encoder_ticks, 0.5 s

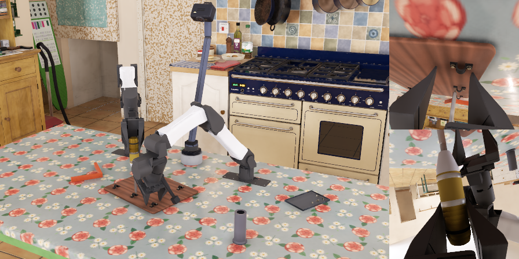R joints 39 -1 109 10 90 0, 420 -9 956, 68 56 -47, -63 77 0, 36. L joints 22 44 67 74 59 -96, 450 91 784, -25 -46 -85, 89 -45 -2, 56. Camera 1764 1012 1600, -83 -47 -32, -49 87 -1
2490,2041,3283,2165,3068,2042,36,2294,2544,2811,2885,2718,959,56

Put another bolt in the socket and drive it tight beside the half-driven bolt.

2490,2048,3283,2161,3068,2042,26,2294,2544,2811,2885,2718,959,56
